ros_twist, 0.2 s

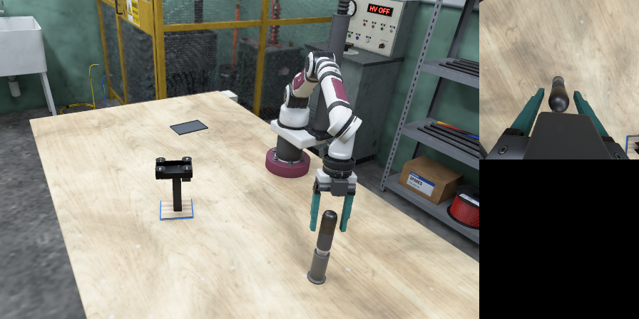R 280 478 176, 7 13 -99, 86 -50 0, 60. Camera 830 913 728, -48 -72 -50, -85 52 6

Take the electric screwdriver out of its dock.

twist: {linear: {x: -0.001, y: -0.002, z: -0.139}, angular: {x: 0.00, y: 0.00, z: 0.00}}
gripper: {position: 0.060}
